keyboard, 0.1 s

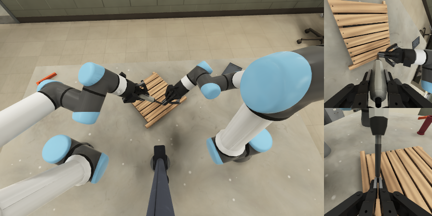R 21 764 424, -69 64 -33, -43 -1 90, 2. L -90 614 373, 49 84 23, 75 -54 39, 27. Camera 844, 0 89 45, 100 0 0

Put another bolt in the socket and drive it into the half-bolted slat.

R> x2 L> r1 k3 q6 l2 x10
